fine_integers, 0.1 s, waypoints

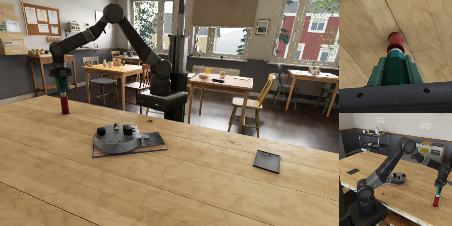R 557 -361 921, -1 0 -100, -98 20 1, 31. Base. Camera 1214 813 1227, -80 -50 -34, -55 84 5
55689,-36122,92067,19788,-24291,-54,3104,0,0,0

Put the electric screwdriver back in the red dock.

55689,-36122,91467,19772,-24304,-66,2107,-2,-29,1
